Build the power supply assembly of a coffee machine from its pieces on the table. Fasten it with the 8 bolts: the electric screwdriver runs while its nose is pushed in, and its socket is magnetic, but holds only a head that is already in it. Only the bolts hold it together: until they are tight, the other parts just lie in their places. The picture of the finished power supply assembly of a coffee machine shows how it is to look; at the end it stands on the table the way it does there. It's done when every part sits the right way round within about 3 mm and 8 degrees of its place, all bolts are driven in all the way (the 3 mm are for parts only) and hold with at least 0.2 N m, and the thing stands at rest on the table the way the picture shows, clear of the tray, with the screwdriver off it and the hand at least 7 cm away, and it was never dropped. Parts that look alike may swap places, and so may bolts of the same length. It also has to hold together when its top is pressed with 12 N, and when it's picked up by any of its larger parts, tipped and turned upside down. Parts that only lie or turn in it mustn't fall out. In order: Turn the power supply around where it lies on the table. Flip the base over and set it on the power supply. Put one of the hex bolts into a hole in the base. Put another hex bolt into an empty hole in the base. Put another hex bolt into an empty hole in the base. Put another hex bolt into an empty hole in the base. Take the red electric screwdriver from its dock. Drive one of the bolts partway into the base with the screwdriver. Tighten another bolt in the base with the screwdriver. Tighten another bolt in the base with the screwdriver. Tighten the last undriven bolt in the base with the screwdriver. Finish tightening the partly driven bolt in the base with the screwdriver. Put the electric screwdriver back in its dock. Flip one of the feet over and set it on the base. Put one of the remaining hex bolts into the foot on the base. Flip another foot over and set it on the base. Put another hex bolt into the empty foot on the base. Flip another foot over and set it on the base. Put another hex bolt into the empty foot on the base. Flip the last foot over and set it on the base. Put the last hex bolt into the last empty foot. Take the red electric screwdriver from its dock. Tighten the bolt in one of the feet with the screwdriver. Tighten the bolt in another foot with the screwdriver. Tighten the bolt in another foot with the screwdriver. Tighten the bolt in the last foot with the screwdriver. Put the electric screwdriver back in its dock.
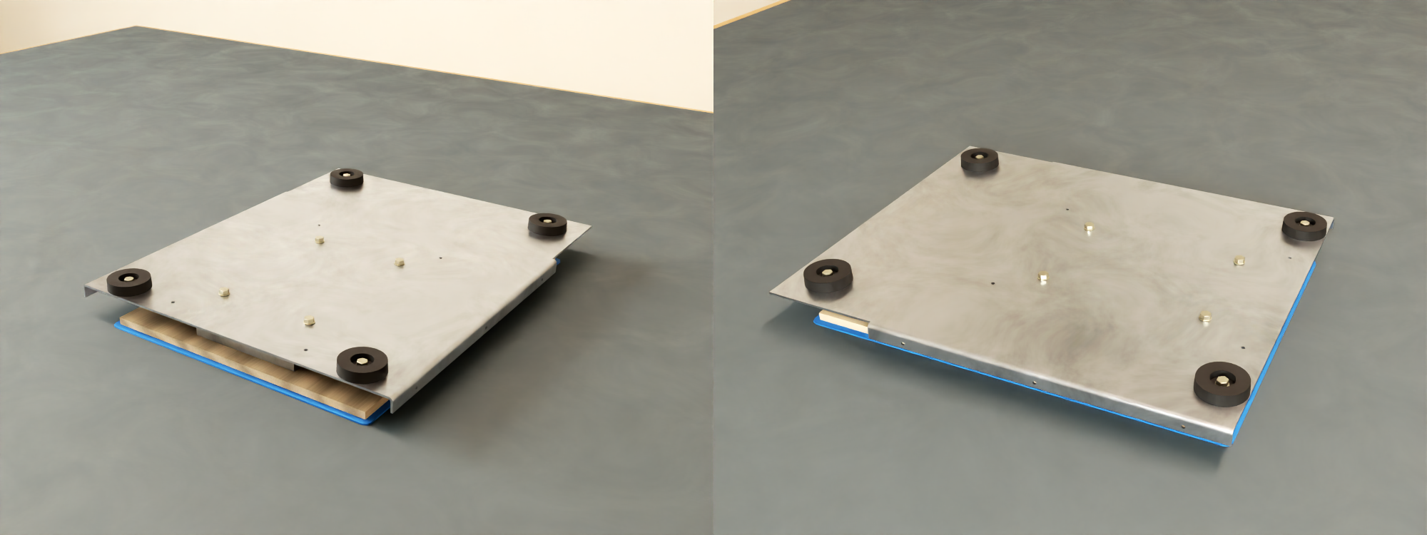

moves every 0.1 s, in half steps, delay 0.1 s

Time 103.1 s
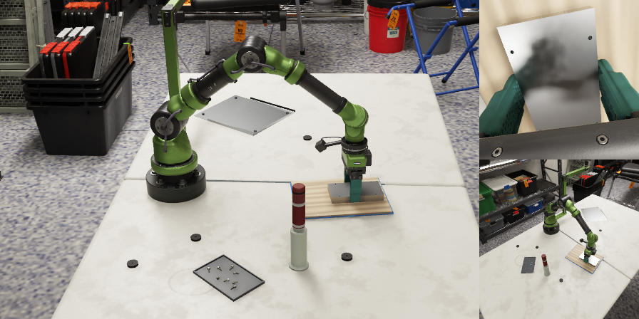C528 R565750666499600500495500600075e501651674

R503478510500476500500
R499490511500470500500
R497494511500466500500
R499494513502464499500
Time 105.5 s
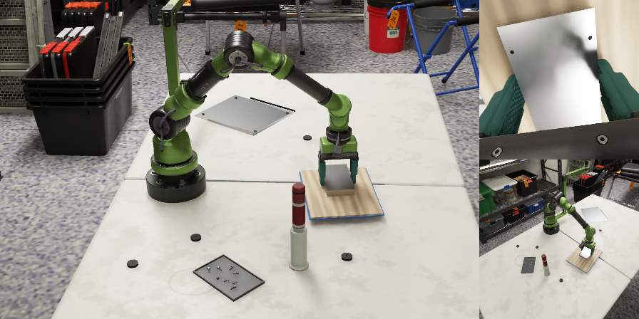C528 R556747674500600500401500490075e493645666

R489494497501464502500
R491494496501466502500
R491496496500466500500
R491496496500468500500
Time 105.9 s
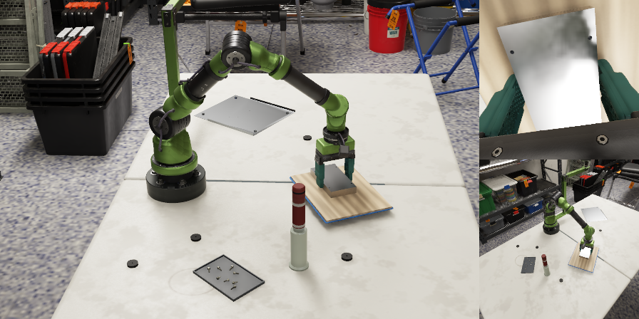C528 R554747674499600500406499466075e492644665

R493500496500476500500
R495506495500482500500
R496510499500490500500
R499512502
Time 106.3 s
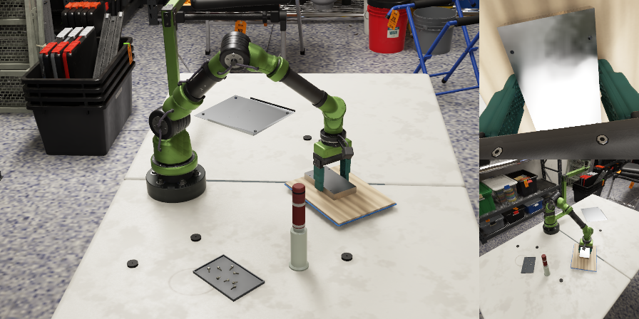C528 R552748673500600500414500450075e491644663

R501510502
R500504500
R499502498
R499502498
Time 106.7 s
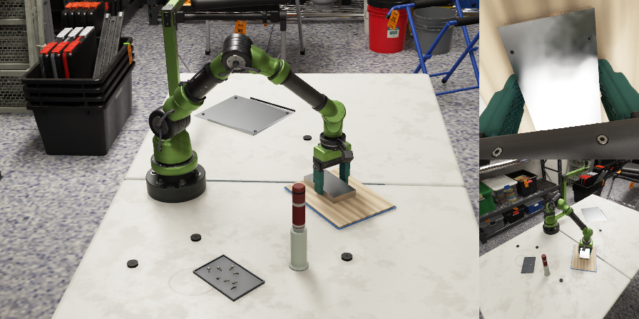C528 R552751673500600500414500450075e492646662

R502500499
R502500499
hold
hold
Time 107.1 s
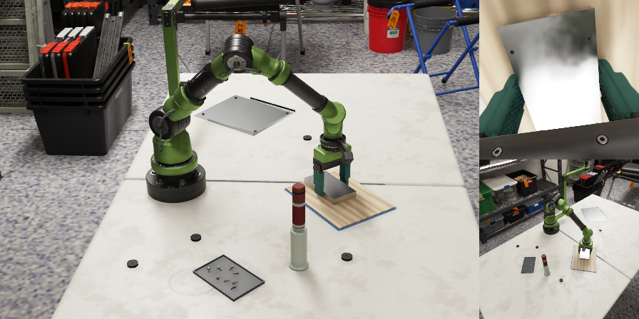C528 R552752673500600500414500450075e492646662

hold
hold
hold
hold
hold
R500498500
R500500500
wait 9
R500504500502500499519
hold
hold
